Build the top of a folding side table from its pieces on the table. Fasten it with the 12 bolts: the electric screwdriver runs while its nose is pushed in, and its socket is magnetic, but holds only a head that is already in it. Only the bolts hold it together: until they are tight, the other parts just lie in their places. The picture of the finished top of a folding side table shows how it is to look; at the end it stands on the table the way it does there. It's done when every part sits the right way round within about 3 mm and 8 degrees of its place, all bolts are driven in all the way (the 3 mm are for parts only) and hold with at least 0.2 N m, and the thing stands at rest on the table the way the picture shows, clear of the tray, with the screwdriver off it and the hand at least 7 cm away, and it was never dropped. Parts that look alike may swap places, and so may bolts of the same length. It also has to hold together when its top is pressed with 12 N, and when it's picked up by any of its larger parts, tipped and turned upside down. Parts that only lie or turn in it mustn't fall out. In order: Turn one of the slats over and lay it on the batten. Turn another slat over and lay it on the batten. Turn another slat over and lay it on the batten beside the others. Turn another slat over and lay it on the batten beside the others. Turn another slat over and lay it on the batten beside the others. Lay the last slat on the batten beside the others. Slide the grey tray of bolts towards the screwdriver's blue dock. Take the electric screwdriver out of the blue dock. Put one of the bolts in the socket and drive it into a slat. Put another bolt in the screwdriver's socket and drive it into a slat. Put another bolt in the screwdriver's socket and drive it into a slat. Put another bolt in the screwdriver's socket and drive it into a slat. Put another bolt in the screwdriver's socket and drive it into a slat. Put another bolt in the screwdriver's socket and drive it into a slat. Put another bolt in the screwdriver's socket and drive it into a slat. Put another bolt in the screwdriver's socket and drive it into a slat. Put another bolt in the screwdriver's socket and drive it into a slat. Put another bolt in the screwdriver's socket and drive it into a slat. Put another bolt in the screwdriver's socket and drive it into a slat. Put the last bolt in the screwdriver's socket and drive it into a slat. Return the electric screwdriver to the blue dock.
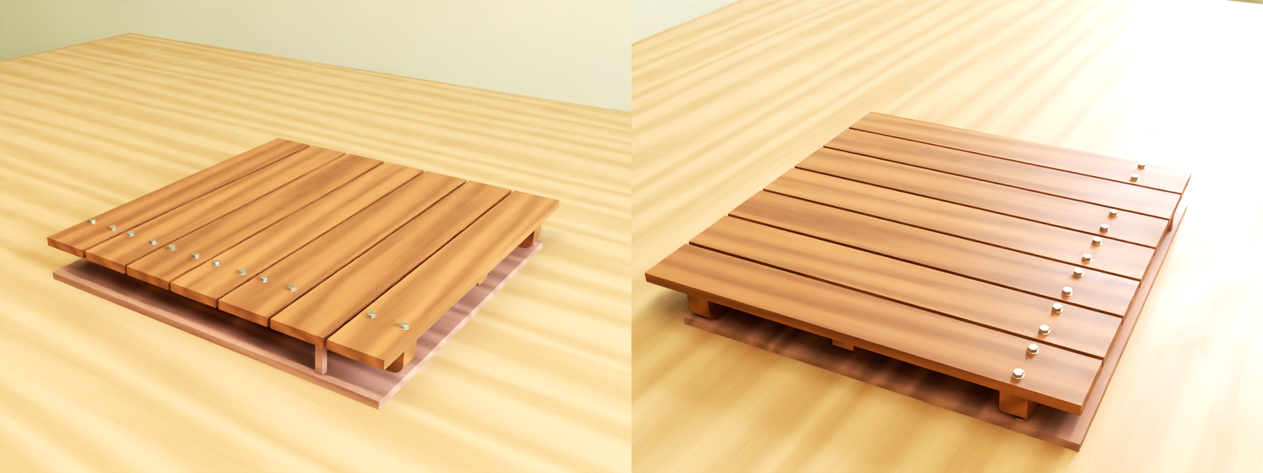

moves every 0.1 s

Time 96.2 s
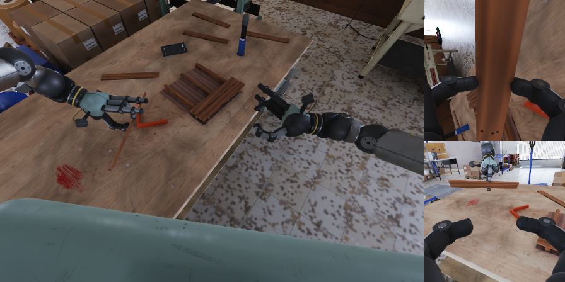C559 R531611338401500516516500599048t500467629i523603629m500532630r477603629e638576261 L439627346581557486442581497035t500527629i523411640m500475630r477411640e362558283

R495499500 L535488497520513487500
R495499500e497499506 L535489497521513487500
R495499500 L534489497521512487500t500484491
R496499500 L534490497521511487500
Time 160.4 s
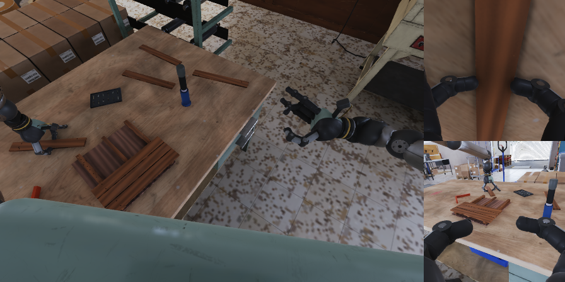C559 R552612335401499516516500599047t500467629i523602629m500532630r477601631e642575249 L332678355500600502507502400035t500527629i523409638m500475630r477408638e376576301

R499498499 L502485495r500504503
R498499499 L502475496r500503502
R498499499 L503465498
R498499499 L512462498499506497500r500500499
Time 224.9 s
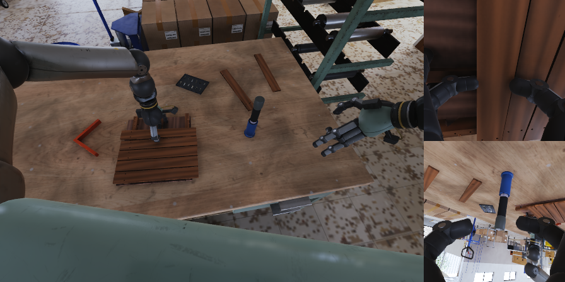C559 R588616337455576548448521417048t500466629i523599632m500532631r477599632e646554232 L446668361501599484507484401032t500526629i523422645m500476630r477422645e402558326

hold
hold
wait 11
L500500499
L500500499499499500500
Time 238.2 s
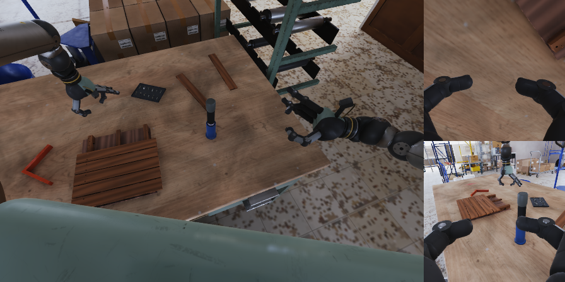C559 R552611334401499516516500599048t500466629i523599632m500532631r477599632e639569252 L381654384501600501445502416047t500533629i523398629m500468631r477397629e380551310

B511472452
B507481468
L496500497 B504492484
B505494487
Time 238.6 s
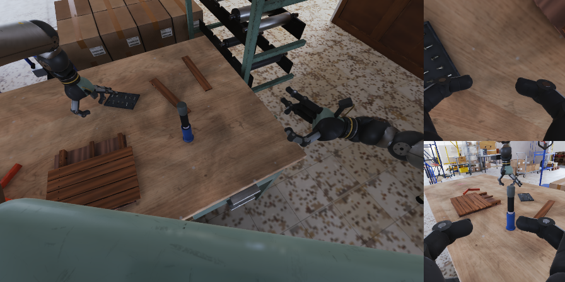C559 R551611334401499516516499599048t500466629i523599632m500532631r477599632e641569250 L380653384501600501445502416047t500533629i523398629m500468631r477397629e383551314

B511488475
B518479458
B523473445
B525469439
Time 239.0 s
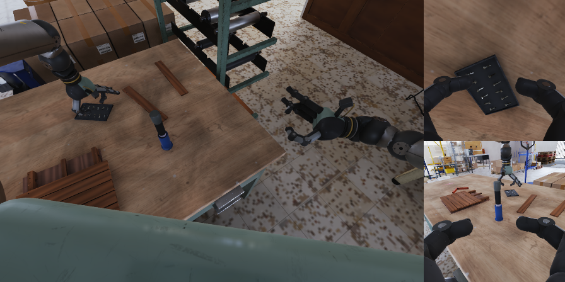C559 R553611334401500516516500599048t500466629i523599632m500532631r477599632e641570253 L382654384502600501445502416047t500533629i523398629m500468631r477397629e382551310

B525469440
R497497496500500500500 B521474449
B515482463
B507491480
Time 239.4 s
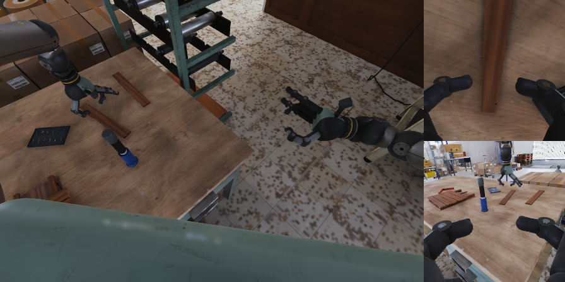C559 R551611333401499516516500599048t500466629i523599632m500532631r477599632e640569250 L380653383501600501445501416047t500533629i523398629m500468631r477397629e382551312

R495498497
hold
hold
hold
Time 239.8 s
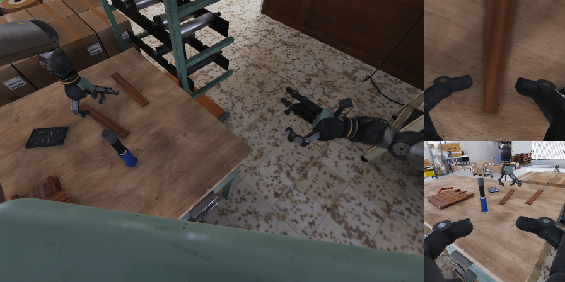C559 R552610334401500516516500599048t500466629i523599632m500532631r477599632e643569251 L381654384502600501445502416047t500533629i523398629m500468631r477397629e386551314

hold
hold
hold
hold
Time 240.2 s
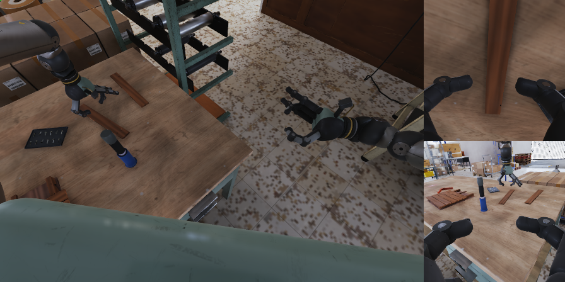C559 R552611334401500516516500599048t500466629i523599632m500532631r477599632e643570250 L381654384501600501445502416047t500533629i523398629m500468631r477397629e385551314

hold
hold
hold
hold
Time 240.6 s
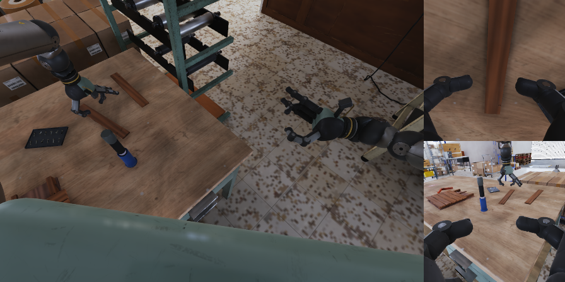C559 R552611334401500516516500599048t500466629i523599632m500532631r477599632e643570250 L381654384502600501445502416047t500533629i523398629m500468631r477397629e385551314

hold
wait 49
L500502499
L500506499
L499514498e504514504
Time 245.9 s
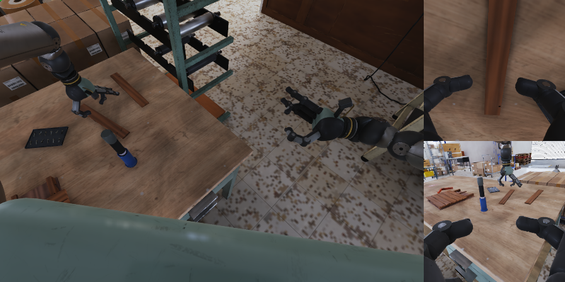C559 R552611334401500516516500599048t500466629i523599632m500532631r477599632e643570250 L381655384501600501445502416047t500533629i523398629m500468631r477397629e385552314

L498523497500499501500
L497529497
L499530499
L499526499500500500500
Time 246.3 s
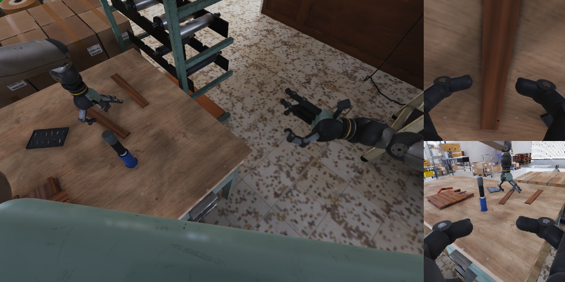C559 R552612334401500516516500599048t500466629i523599632m500532631r477599632e643570251 L380667383501600501446501416047t500533629i523398629m500468631r477397629e388561316

L499521499
L500514499
L500508498
L500504498
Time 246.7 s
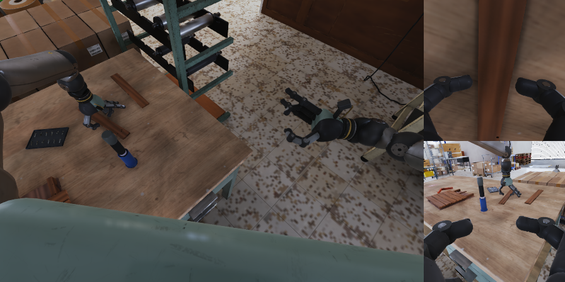C559 R552612334401500516516500599048t500466629i523599632m500532631r477599632e642570251 L379676383501600500446501416047t500533629i523398629m500468631r477397629e391566318

hold
L501499499
hold
hold
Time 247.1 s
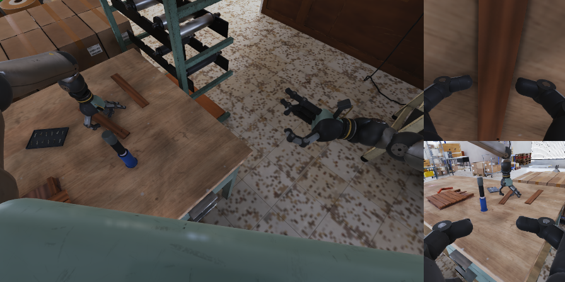C559 R552612334401500516516500599048t500466629i523599632m500532631r477599632e642570251 L379676383501600501446501416047t500533629i523398629m500468631r477397629e391567318

L500499499
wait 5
L500501499
L501503499
L501504498
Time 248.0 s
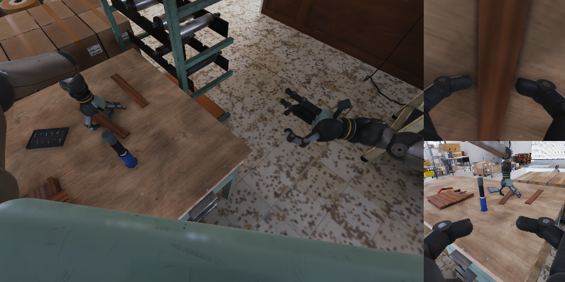C559 R552612334401500516516500599048t500466629i523599632m500532631r477599632e642570251 L380677384501600501446501416047t500533629i523398629m500468631r477397629e392567318

L500504498
L500504498
L501504499
L500504499
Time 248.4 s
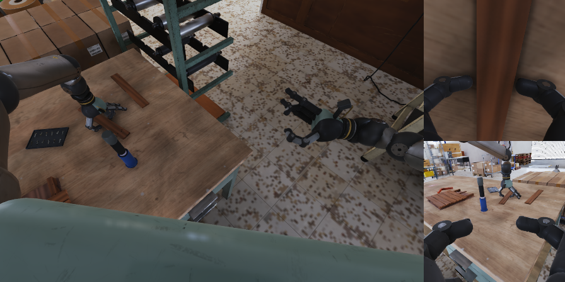C559 R552612334401500516516500599048t500466629i523599632m500532631r477599632e642570251 L380679383501600501446501416047t500533629i523398629m500468631r477397629e392569318

L500499499
hold
L500499499
hold
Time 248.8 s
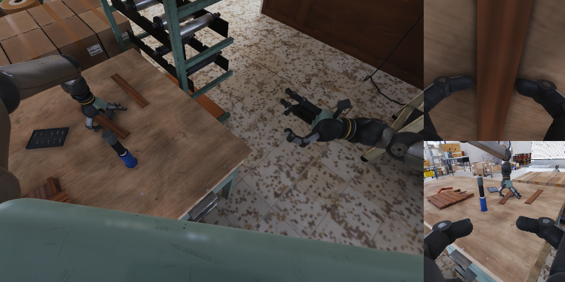C559 R552612334401500516516500599048t500466629i523599632m500532631r477599632e642570251 L380679383501600501446501416048t500533629i523398629m500468631r477397629e392569318

hold
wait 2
Lt500497500m500504500
L500500499t500494500m500508500
Lt500490500m500510500
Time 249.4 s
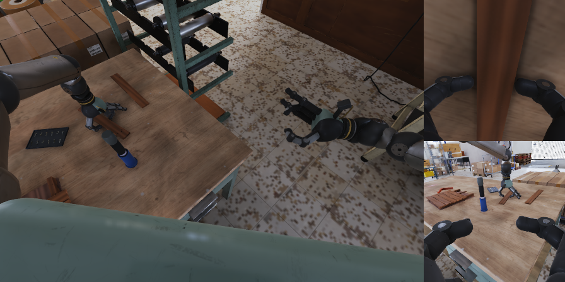C559 R552612334401500516516500599048t500466629i523599632m500532631r477599632e642570251 L380679383501600501446501416045t500533629i523398629m500469631r477397629e392569318

L501500499t500489500m500511500
Lt500497499i500501501m500504498
Lt500492496i500504503m500514493r500503503
Lt500486492i500506505m500523486r500506505
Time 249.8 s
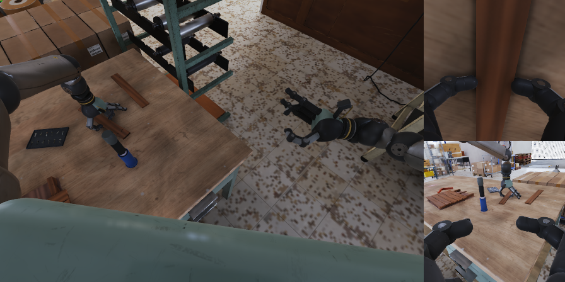C559 R552612334401500516516500599048t500466629i523599632m500532631r477599632e642570251 L379679384501600501446501416036t500528629i523399630m500474631r477398630e392569319

Lt500485493i500506505m500524487r500508506
Lt500484493i500506505m500524488r500506505
Li500506505r500506505
Li500506505r500506505
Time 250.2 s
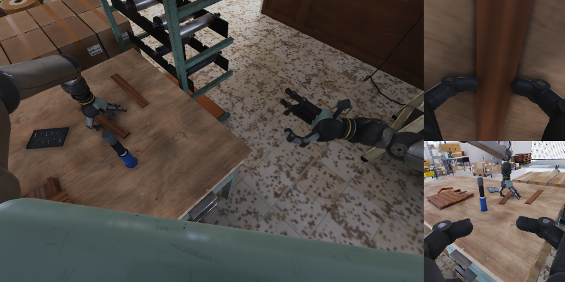C559 R552612334401500516516500599048t500466629i523599632m500532631r477599632e642570251 L380679384501600501446501416035t500528629i523403634m500475630r477403634e392569318

Lt500483492i500507505r500507505
Lr500507505
Li500507505r500507505
hold
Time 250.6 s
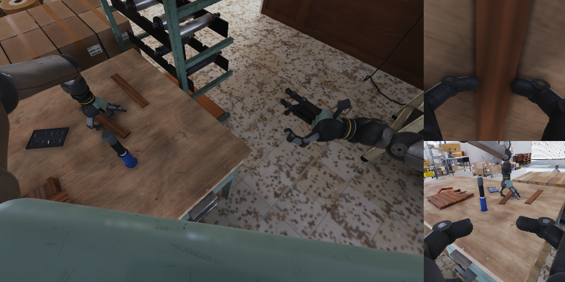C559 R552612334401500516516500599048t500466629i523599632m500532631r477599632e642570251 L380679384501600502446502416035t500528629i523406636m500475630r477405636e392569318

L499500496i500507504
L499498496i500507504
R499498499 L499493497i500507504
R498498499 L499487497i500507504
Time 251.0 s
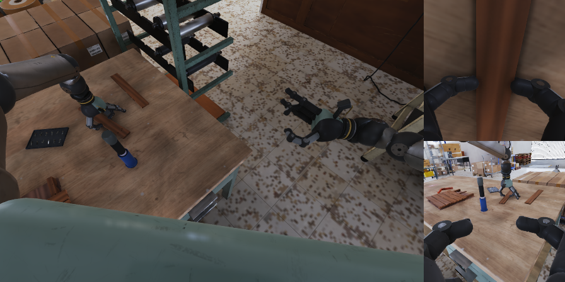C559 R552612334401500516516500599048t500466629i523599632m500532631r477599632e642570251 L380678384501600501446502416035t500527629i523410639m500475630r477409638e391568317

R497499500 L500477498i500507504r500503502
R496499500 L501467498i500507504r500502501
R495499499 L507461496499499498500i500507503r500502501
R494500499 L517463493498498494500i500506503r500502501
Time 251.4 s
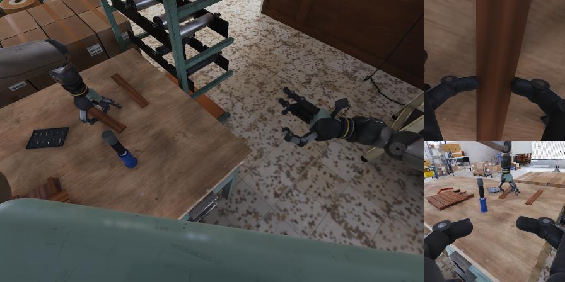C559 R550611334401500516516500599048t500466629i523599632m500532631r477599632e642570251 L381665383502600501447502416035t500527629i523418643m500475630r477412641e386560315

R493500500 L527468490498497490500r500503502
R492499501 L536475487498496487500r500504502
R491499500 L541479485497496485500e488493489
R490500500e498503507 L543480484497495484500t500483491r500501501
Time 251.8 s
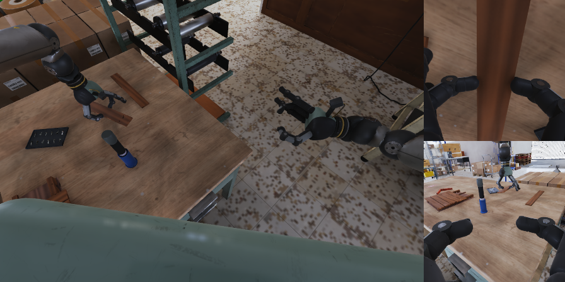C559 R547610335401500516516500599048t500466629i523599632m500532631r477599632e642571253 L396653378520598498452508413034t500528630i523422645m500475630r477417643e380554309

R490499501 L544480485497495483500m500523488r500502501
R488498502 L545479486497496483500r500501500
R487501501 L544482484496496483500r500498499
R487499501 L543480484496496483500r500500499
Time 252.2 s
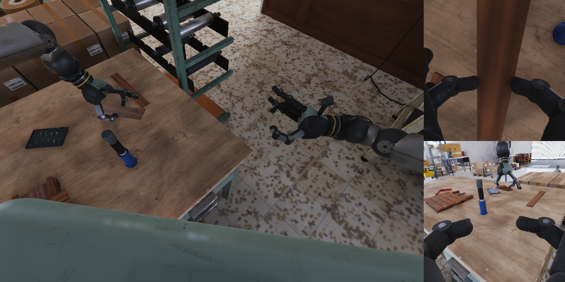C559 R542611336401500516516500599048t500466629i523599632m500532631r477599632e641572256 L413646372540592496460514410034t500527630i523422645m500475630r477418644e375554304

R488499501 L544480484495496483500t500483490r500501500
R488499500 L545480484495496483500r500500499
R488499500 L545481484495496483500m500523489r500503501
R489499500 L544481484495497484500r500504502
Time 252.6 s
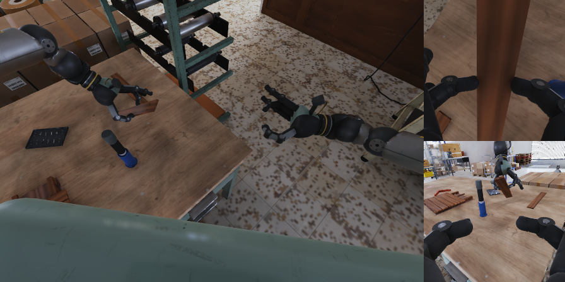C559 R537611337401500516516500599048t500466629i523599632m500532631r477599632e640573259 L432637366561579493469516406034t500527630i523422645m500475630r477417643e371557299

R490500500 L544481484495497484500r500505502
R490500500 L544481484495497483500
R490499500 L544481484495497483500
R491499501 L544481485494497483500
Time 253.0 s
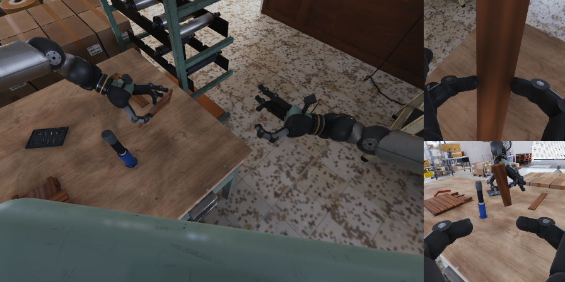C559 R532611337401499516516500599048t500466629i523599632m500532631r477599632e638575261 L452629359578562491477515404034t500527630i523422645m500475630r477422645e369561295

R492500501 L545481485494497483500e500509497
R493500500 L545481485494497484500
R493500500 L544481484494498484500
R493500500 L546482483494498483500
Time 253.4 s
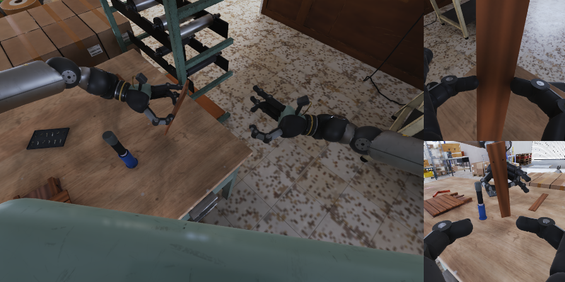C559 R528613338401499516516500599048t500466629i523599632m500532631r477599632e637576263 L474621352592538489484509402034t500527629i523422645m500475630r477422645e369567294

R494499500 L545481485494498484500
R495499500 L544482485494499484500
R495499500 L545482484494499484500e511520509
R496499500 L542484485494499485500
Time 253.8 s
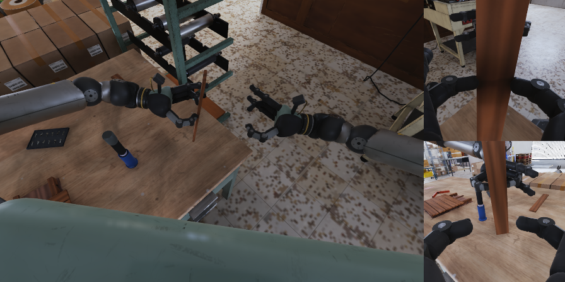C559 R526613338401500516516500599048t500466629i523599632m500532631r477599632e636577265 L491613346598518488487504401034t500527629i523422645m500475630r477422645e372575296

R496499499 L539486486495499487500
R497499499 L535491489497499491500
R498499499 L529494493499499495500
R498499500 L524498495499500498500e513509513
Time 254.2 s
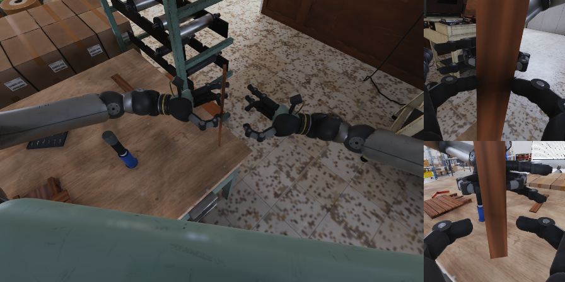C559 R524612339401500516516500599048t500466629i523599632m500532631r477599632e636577265 L509608341599501488488500401034t500527629i523422645m500475630r477422645e378583300

L518499497
R499499499 L511499498
L506499498
R499499498
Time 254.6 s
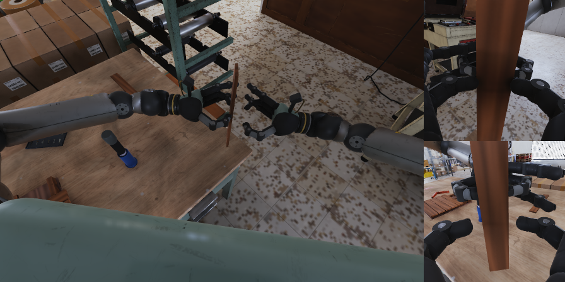C559 R524611339401499516516500599048t500466629i523599632m500532631r477599632e636577265 L514607340599500488488499401034t500527629i523422645m500475630r477422645e381583303

hold
hold
hold
hold
B497504508
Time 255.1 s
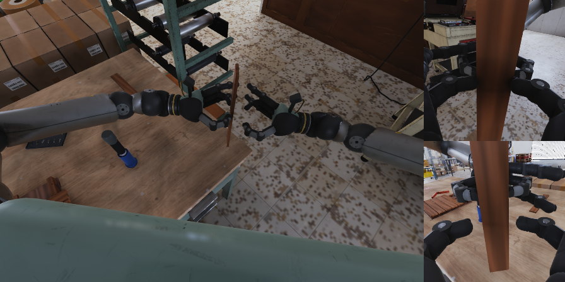C559 R523611339401500516516500599048t500466629i523599632m500532631r477599632e636577266 L515607340599500488488499401034t500527629i523422645m500475630r477422645e381584303

B490512522
B483520538
B476527552
B471532562
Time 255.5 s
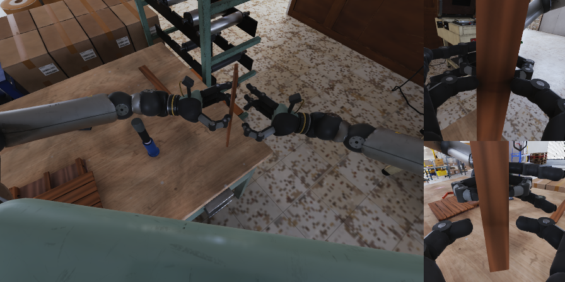C559 R523611338401499516516500599048t500466629i523599632m500532631r477599632e638577263 L514607340599500488488499401034t500527629i523422645m500475630r477422645e384583306

B469535566
B468535568
B470532564
B474528556
